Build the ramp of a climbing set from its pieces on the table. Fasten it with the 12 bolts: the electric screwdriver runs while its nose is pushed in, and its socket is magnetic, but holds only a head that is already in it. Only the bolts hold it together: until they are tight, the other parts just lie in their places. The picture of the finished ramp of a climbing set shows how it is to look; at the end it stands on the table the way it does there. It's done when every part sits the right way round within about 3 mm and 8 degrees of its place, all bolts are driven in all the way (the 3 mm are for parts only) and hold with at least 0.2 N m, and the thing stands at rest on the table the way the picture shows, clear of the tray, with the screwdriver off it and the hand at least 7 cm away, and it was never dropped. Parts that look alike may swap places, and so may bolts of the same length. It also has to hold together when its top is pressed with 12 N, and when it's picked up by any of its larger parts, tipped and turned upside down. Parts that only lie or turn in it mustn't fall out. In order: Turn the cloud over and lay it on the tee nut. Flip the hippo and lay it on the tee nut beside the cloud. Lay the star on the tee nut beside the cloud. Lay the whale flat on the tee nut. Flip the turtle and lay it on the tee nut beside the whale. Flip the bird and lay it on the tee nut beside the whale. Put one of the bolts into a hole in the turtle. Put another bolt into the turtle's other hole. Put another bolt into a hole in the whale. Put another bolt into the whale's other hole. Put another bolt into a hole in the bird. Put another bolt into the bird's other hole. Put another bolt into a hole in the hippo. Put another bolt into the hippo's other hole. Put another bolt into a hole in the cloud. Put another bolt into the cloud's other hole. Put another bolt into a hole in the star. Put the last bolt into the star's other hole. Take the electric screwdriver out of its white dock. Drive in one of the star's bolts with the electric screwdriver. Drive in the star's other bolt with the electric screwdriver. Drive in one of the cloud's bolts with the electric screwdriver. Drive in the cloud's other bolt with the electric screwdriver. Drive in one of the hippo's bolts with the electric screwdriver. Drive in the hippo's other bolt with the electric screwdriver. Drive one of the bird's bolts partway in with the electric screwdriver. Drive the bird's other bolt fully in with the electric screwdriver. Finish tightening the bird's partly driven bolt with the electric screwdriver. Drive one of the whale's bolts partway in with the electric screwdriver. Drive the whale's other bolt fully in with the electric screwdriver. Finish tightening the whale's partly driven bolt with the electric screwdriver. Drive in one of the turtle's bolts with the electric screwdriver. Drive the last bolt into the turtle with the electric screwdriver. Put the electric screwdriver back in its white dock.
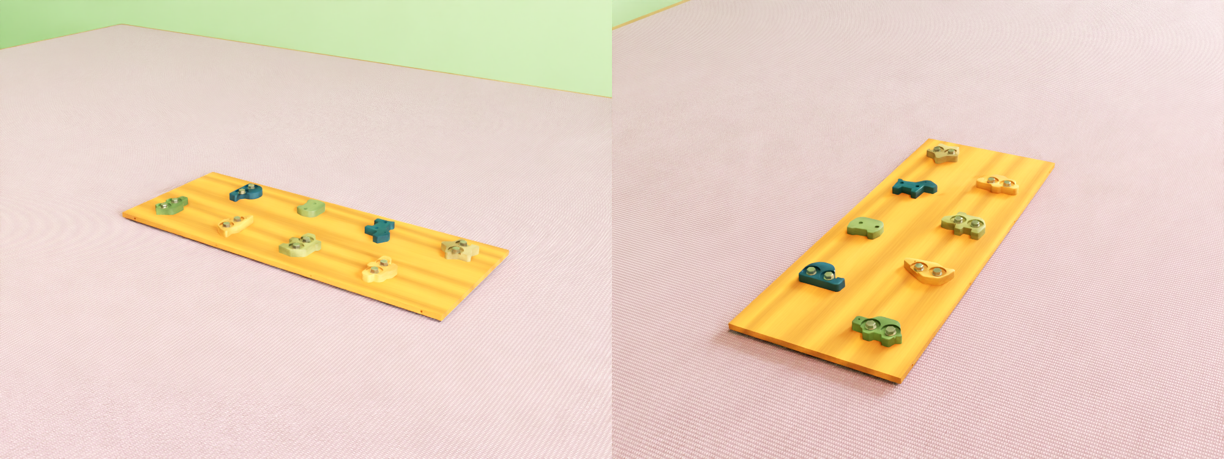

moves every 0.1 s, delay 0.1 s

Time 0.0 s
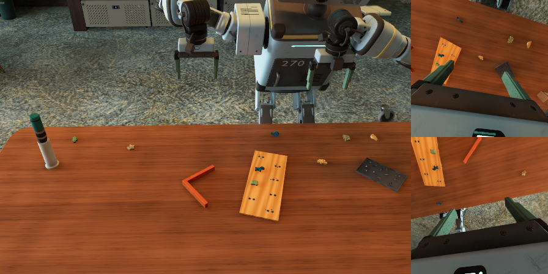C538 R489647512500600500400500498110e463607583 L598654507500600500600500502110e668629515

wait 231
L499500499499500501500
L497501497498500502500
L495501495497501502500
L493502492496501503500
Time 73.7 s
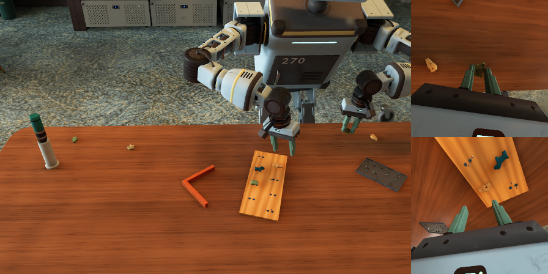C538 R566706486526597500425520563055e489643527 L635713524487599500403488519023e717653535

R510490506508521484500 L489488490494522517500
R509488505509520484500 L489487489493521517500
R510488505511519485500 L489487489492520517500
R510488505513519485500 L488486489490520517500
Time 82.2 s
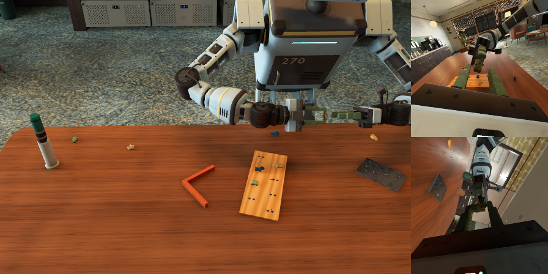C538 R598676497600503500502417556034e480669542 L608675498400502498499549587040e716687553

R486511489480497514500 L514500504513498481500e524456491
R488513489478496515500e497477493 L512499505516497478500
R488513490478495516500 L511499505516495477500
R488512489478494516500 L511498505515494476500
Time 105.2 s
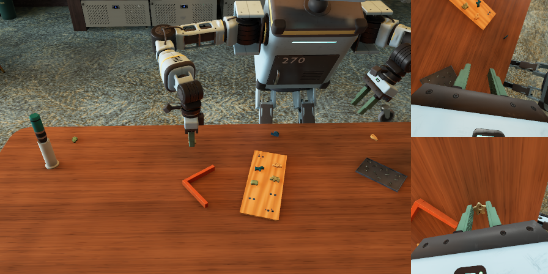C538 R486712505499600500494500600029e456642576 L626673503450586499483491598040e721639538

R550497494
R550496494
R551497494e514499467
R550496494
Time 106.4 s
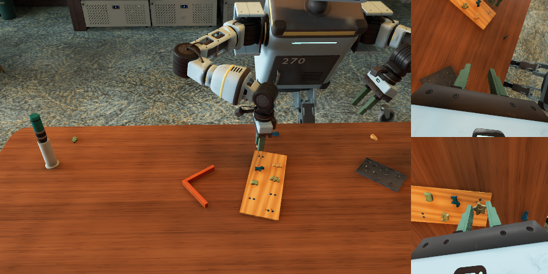C538 R546711497500600500494500600029e479643535 L626673503450586499483491598040e721639538

R501512500
R499506501
hold
hold
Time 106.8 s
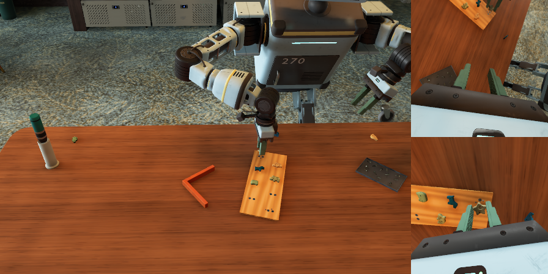C538 R547715497500600500494500600029e481645534 L626673503450586499483491598040e721639538

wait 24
R500502500
R500506500
R500511500
R499514500
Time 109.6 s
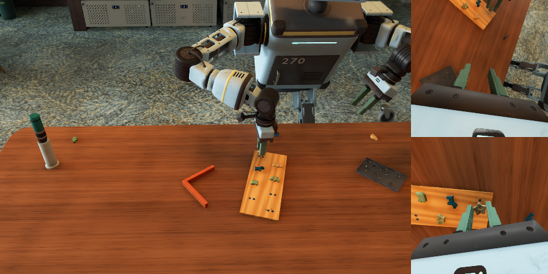C538 R547716497500600500494500600029e481646534 L626673503450586499483491598040e721639538

R499514500
R499510499
R499506500
R500503500
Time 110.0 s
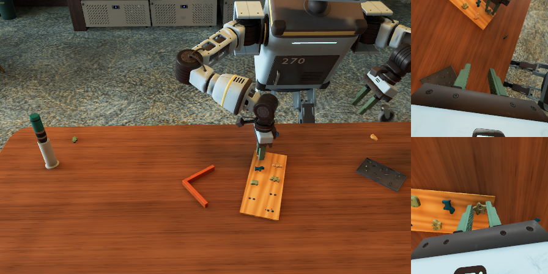C538 R547721497500600500494500600029e482648534 L626673503450586499483491598040e721639538

R500502500
hold
R500501500500501500500
hold
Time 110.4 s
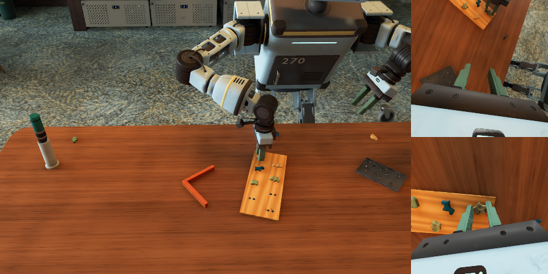C538 R547722497500600500494500600029e482649534 L626673503450586499483491598040e721639538

hold
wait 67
R500501500500500500515 L503500500
R500501500500500500510 L511500500
L519500501
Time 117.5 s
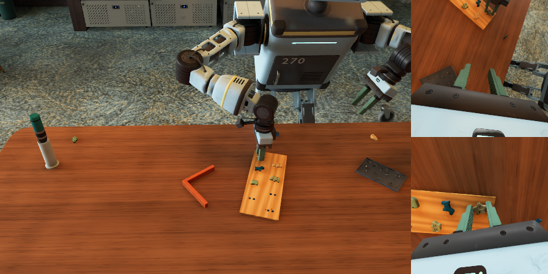C538 R547722497500600499494501600035e482649534 L626673503450586499483491598040e722639538

L523500501
L520500500
L510500499
R500500500
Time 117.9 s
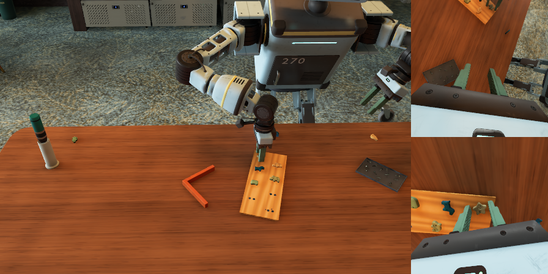C538 R547722497500600500494500600039e482649534 L635673504450586499483491598040e727640544

R500497500e500495499 L500500500
R500492501
R501483502500501500500
R502477504500504500500
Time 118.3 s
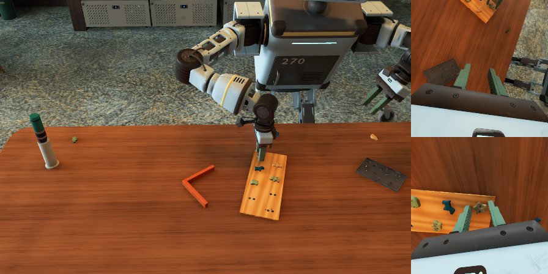C538 R547721497500600500494500600039e481647534 L636673503450586499483491598040e727641544

R506477511500510500500
R511480519500517500485
R516487527500523500500
R518495531501526500500
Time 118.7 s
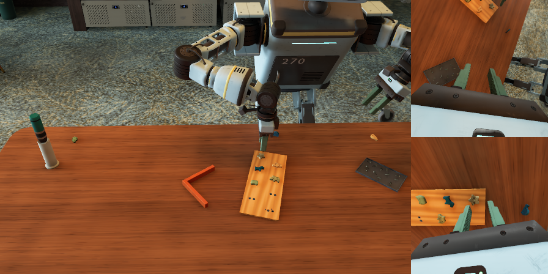C538 R550711502500600499509501600031e481644534 L636673503450586499483491598040e727640544

R518501529501525500500e507501494
R514505523500520500500
R509506514500513500500
R505506507500506500500
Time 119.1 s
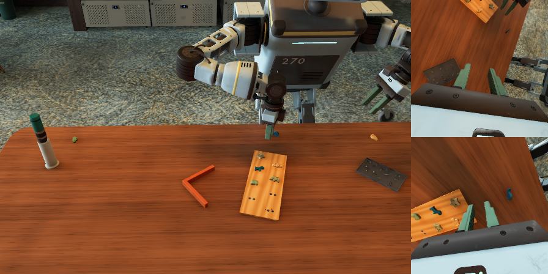C538 R557711514500600499543500590024e483644532 L636673503450586499483491598040e727640544

R502503502500502500500
hold
hold
hold
hold
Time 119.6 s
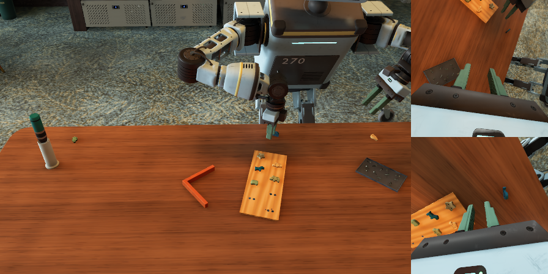C538 R559712516500600500548500588024e484646532 L636673504450586499483491598040e727640544

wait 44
R500501501
R502502505
R505502509
R508503515500499500500
R510504521500498500500
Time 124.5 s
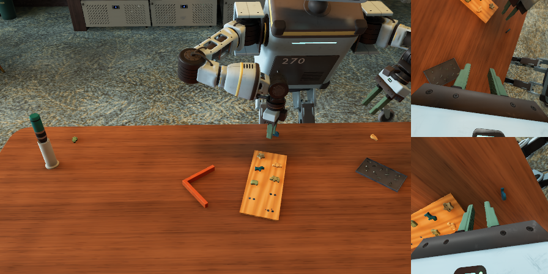C538 R559713517500600500548500588024e484646531 L636673503450586499483491598040e727640544

R511504524
R511504523500498500500e510503493
R510505520
R508507515
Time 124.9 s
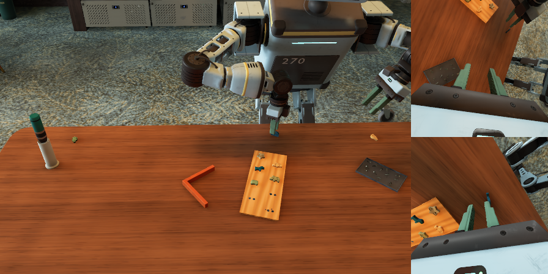C538 R564715527500600500546500589024e488648529 L636673504450586499483491598040e727640544

R504510508
R502511502
R501511500
R500509500
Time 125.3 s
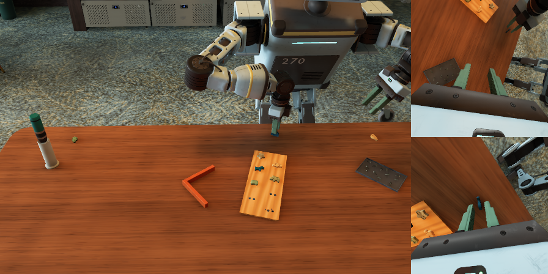C538 R567718531500600500545500589024e490651527 L636673504450586499483491598040e727640544

R500506500
R500503500
hold
R500501500
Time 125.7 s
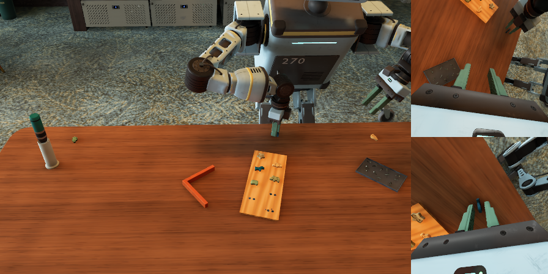C538 R567721531500600500545500589024e491653527 L636673504450586499483491598040e727640544

R500500500500499500476
hold
hold
hold
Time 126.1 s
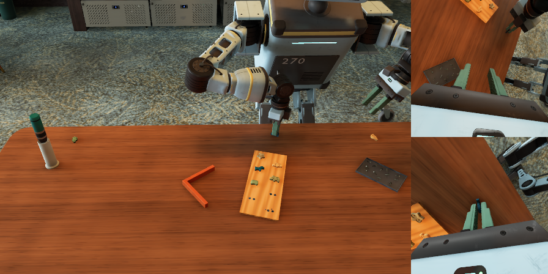C538 R567721531500600500545500589010e491653527 L636673504450586499483491598040e727640544

hold
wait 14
R500497500 L497502499500501501512
R500492500 L491505497499502502500
R501486498500502499500 L483510494497503505500
